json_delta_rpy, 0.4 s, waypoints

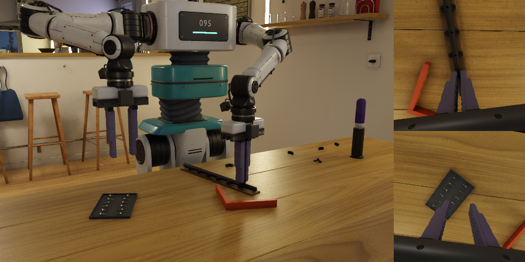R 390 -401 138, 0 0 -100, 0 100 0, 41. L 477 -83 37, 0 1 -100, -16 99 1, 7. Base. Camera 1261 -707 379, -84 51 -20, 52 86 0

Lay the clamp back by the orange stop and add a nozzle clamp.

{"right": {"rotation": {"roll": 0.1, "pitch": -0.3, "yaw": 0.6}}, "left": {"position": {"x": 0.0, "y": 0.1, "z": 0.0}, "grip": 0.17}, "base": {"forward": 0.1, "left": 0.1, "turn_left": 0.0}}
